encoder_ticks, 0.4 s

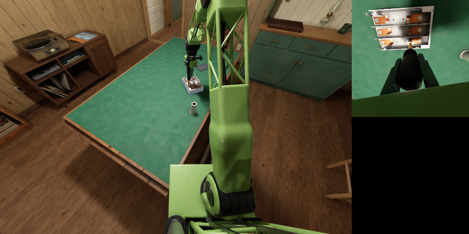R joints -6 43 96 0 41 66, 897 81 154, 1 -1 -100, -86 -51 0, 37. Torso joints 622. Base. Head 0 54. Camera 12 195 773, 59 0 -81, 0 -100 0
1984,2539,3142,2047,2509,2796,37,622,0,0,2048,2047,2663

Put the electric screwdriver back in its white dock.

1982,2535,3138,2045,2519,2799,0,621,0,0,2048,2047,2664
